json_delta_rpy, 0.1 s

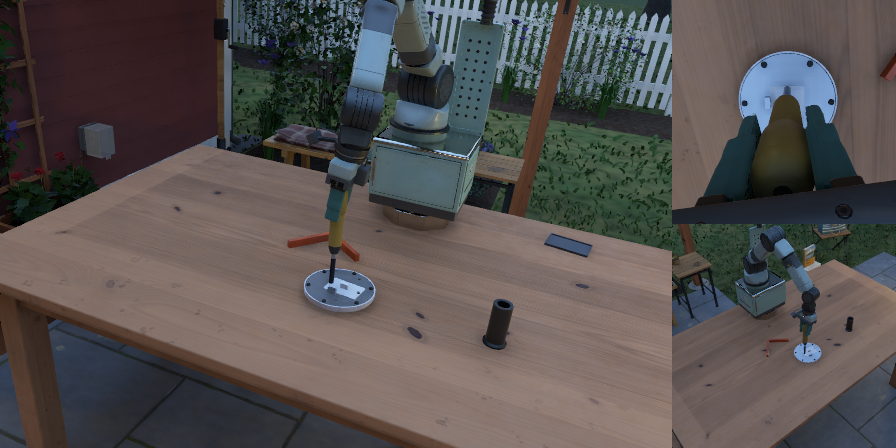R 493 -67 196, 0 -14 -99, -100 -4 0, 35. Camera 1514 309 696, -84 -31 -44, -38 92 8

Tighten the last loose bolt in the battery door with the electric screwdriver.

{"arm": {"position": {"x": 0.4, "y": -0.3, "z": 0.2}, "grip": 0.00}}
